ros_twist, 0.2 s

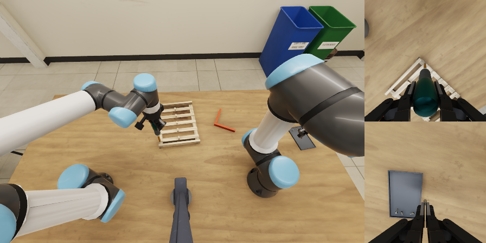R 285 -678 86, -1 0 -100, -24 97 0, 2. L 307 114 192, -1 1 -100, 64 77 0, 37. Camera -91 -2 850, 53 -2 -85, -3 -100 0

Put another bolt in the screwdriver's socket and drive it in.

right_twist: {linear: {x: 0.059, y: 0.214, z: -0.001}, angular: {x: -0.08, y: 0.54, z: -0.46}}
right_gripper: {position: 0.000}
left_twist: {linear: {x: 0.000, y: 0.000, z: 0.000}, angular: {x: 0.00, y: 0.00, z: 0.00}}
left_gripper: {position: 0.027}
